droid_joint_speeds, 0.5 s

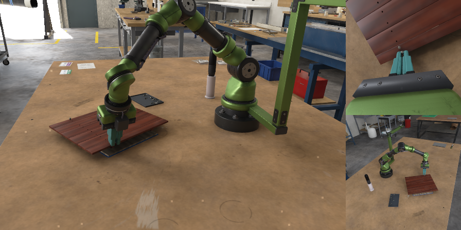R joints -3 47 35 86 -72 79 -76, 461 147 54, 11 -32 -94, -94 -33 0, 6. Camera 472 911 459, -22 -89 -40, -97 23 2

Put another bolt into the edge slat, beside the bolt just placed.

[0.01, 0.01, -0.01, -0.01, 0.00, -0.01, -0.01, 1.00]
